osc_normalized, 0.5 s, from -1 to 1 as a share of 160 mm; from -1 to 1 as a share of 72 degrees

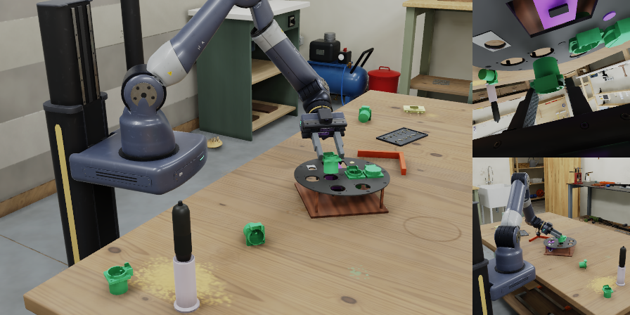R 548 62 125, 43 -77 -47, 87 49 0, 42. Base. Camera 860 -1237 652, -37 85 -38, 92 39 -2

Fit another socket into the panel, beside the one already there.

[0.002, -0.001, -0.068, 0.000, 0.000, 0.000, 0.42, 0.000, 0.000, 0.000]
